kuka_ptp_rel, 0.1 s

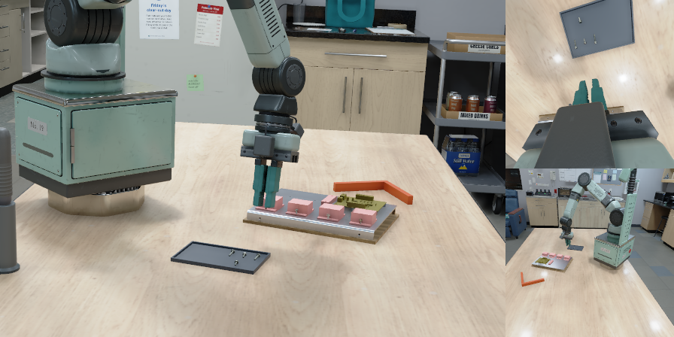R joints -1 52 32 120 103 -39 -23, 385 109 82, 11 -20 -97, -89 -45 -1, 11. Camera 1439 -890 502, -71 66 -24, 67 74 4

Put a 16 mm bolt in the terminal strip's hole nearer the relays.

PTP_REL {A1 -3.94, A2 1.20, A3 -3.28, A4 0.05, A5 -2.90, A6 -4.62, A7 4.78}
